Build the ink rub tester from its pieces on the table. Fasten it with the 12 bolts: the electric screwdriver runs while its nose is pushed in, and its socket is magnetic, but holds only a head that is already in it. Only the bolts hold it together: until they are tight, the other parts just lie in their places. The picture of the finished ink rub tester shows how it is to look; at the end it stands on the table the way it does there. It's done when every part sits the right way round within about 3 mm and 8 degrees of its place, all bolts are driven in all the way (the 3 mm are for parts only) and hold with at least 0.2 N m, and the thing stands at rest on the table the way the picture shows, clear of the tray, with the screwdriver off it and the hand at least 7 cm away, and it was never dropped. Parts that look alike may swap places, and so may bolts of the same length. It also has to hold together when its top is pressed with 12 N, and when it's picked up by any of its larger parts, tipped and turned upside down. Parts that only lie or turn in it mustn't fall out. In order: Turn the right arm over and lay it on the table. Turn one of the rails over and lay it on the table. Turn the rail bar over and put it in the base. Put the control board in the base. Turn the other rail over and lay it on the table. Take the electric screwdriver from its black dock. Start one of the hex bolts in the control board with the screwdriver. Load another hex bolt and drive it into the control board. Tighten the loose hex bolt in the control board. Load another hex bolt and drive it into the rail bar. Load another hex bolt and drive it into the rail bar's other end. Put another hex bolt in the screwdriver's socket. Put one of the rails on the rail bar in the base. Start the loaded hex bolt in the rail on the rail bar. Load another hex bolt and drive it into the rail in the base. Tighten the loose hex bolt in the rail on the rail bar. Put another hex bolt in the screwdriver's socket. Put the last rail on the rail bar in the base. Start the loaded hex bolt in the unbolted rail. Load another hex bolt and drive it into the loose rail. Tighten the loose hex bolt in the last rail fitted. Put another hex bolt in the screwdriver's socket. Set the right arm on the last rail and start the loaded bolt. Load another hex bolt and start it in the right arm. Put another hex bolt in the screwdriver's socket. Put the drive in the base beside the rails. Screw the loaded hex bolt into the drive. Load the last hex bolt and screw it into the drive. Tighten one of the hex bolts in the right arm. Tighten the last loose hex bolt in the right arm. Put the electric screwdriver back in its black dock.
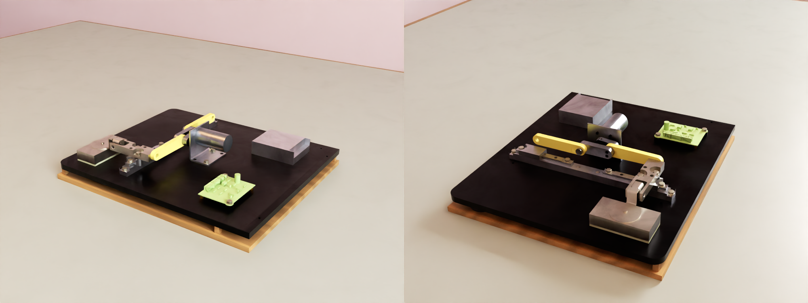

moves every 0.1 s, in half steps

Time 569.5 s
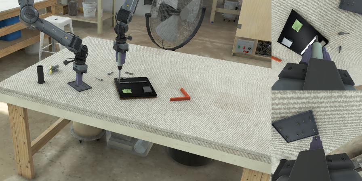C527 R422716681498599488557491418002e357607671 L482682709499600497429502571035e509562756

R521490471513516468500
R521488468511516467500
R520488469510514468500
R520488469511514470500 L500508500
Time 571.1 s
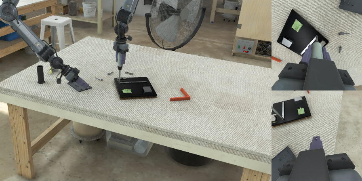C527 R442705653580561498502494400002e333605668 L482683709499600497429501571035e508562756

R517486467511514473500
R513490474507510480500
R506494484504506487500
R501498493501504493500
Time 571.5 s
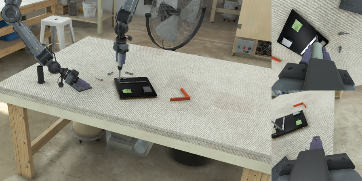C527 R445702648588548495494500400002e336608671 L482683709499600497429501571035e508562756

hold
hold
hold
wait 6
L500498503
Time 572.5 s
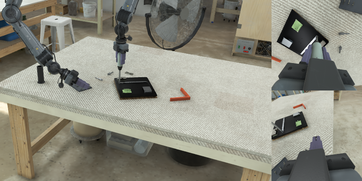C527 R445702647588546494493501400002e336608672 L482683709499600497429501571035e508562756

L500490503
L500484503
L500476500
L501458499
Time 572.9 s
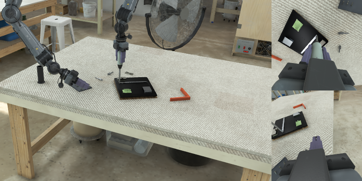C527 R445702647588546494493501400002e336608672 L482679709499600496429502571035e510560757

L501450499
L500456500
L497470500e506478497
R500500500 L499486499
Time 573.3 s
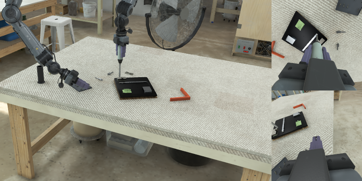C527 R445702647588546494493501400002e336608672 L482670709499600496429502571035e512554758

hold
L500498500
hold
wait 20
R506500505 L501490499
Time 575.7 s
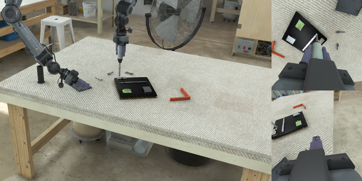C527 R445702647588546494493501400002e336608671 L482670709499600497429502571035e512554758

R514500515 L500480497
R526500531 L500464497
R534500549 L500448497
R545500567 L492446482
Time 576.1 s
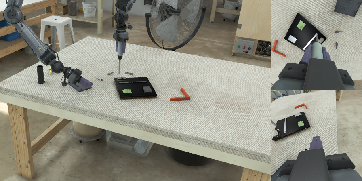C527 R450702654588546494493501400002e337610674 L482663709499600496429502571035e514550759

R552498577 L477454460
R551496575 L459462441
R543498566 L451468429e463488434
R531500549 L448470423500502500500
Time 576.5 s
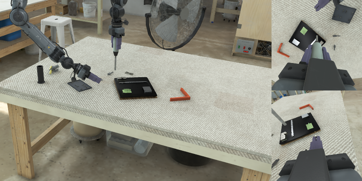C527 R461702670588546494493501400002e343613682 L474654697499600497429502571035e509546749

R521500530 L451470420
R511500515 L451472423
R504500504 L457476431
L468482449
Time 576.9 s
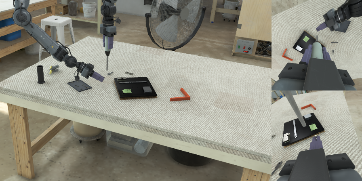C527 R464702674588546494493501400002e345614684 L464649681499600497430501571035e498546736

L480488468
L492494485
hold
hold
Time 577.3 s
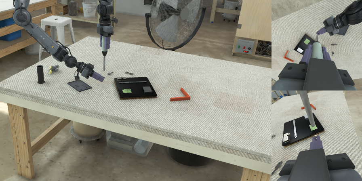C527 R464702674588546494493501400002e345614684 L461647676499600497430502571035e495546732

L500498500
hold
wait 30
R500494500500494500500
R501486501500486500500
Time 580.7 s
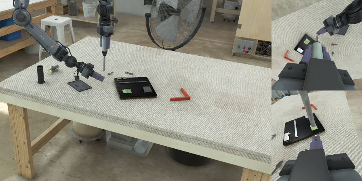C527 R464701675589546497496501400002e345614683 L461647677499600497430502571035e495546732

R504474496500474500500
R503460494500458500500e503466422
R498458493500456500500 Le498492496
R495470493500466500500
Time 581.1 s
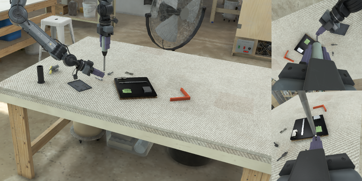C527 R464693674586546520523500403002e345608670 L461647676499600497430502571035e495545732

R499482501501480501500
R501490501501492501500
R503492500
hold
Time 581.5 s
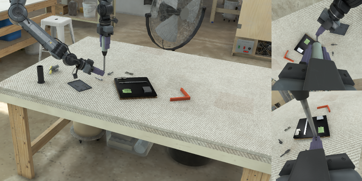C527 R464691674584547526529501404002e346605666 L461647676499600497430502571035e495545732

R499498501
hold
R499500499
R503500497
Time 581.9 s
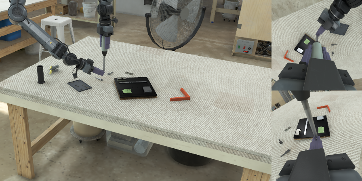C527 R464691674585547526529501404002e346605666 L461647676499600497430502571035e495545732

R503498497500494500500
R501496499500486500500 L500498500501500499500
hold
R503498500499508499500
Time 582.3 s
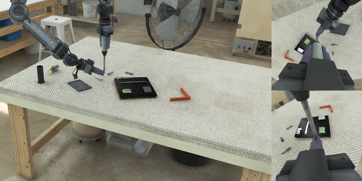C527 R464691674583547530534501406002e348604664 L461647676500600496430502571035e495544732

R500498503499522499500
R497498503501526499500
hold
R501498499500496500500
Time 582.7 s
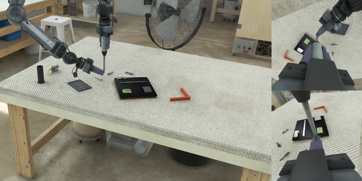C527 R464691674586546520522501402002e343607668 L460647676499600497430502571035e494545732

R503498497500490500500
R503498497500494500500
R499500501
hold
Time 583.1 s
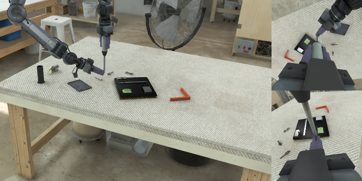C527 R464690674585547523526501403002e344606667 L461647676500600497430502571035e494544732

hold
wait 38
R501500499500500500515
R501500499500500500509
hold
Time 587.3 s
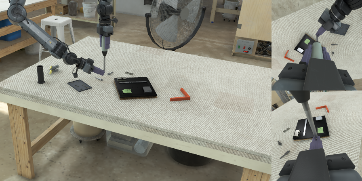C527 R464690674585547523526501403002e345606667 L461647676500600497430502571035e494544732

hold
hold
hold
R497502500
R489504498
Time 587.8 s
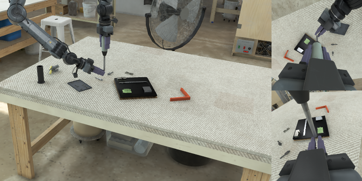C527 R464691674585547523526501403011e344606667 L461647676500600497430502571035e494545732

R476510497
R462520501496498507504
R454528509490494518503 L501498501
R456532525482490532500 L510500507
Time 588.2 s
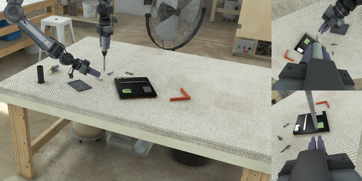C527 R456695675582553523528499404014e340605666 L461647676500600497430502571035e494545732

R458534535477488544500 L523504513
R460536542474486549500 L542508525
R454540542474486552503e530492487 L560514535
R454538542474486552500 L575518546
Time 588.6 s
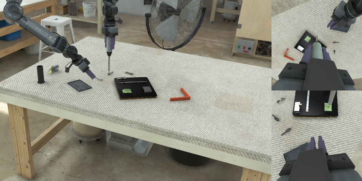C527 R445703683555582517539493408014e342603662 L469650682500600497430502571035e500545738

R452536538473486551506 L582522552
R452534538473486551500 L583522554
R452532538473486551504 L582520555e540496557
R454528539473486554500 L585516552
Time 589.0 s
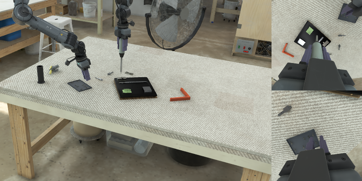C527 R433711690519598503551492414022e354605666 L487655693500600497430502571035e510545750

R457524539474486552500 L585516552
R461520537477486547500 L582518552
R463518532479488541500 L579522550e521498546
R474514523485492529500 L579520550
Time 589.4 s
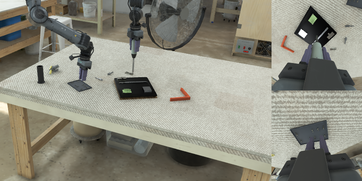C527 R423715697486598485562497421022e371609680 L506659705499600497430502571035e516546762

R485508514490496518505 L581518554
R492504506 L579518553
R497502503499500504500 L576520547
L560526532
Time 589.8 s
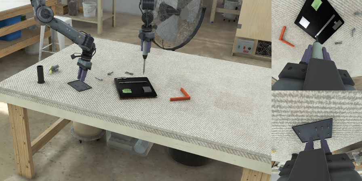C527 R421716699478595480563498423027e375609685 L523664716499600497430502571035e519547771

R501500501500500500497 L538532521
L515530508e495514490
L503524500
L500512497
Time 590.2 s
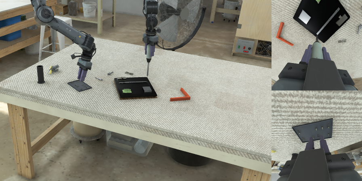C527 R421716699478595480563498423024e375609685 L528671719500600497430502571035e518550770

hold
hold
hold
hold
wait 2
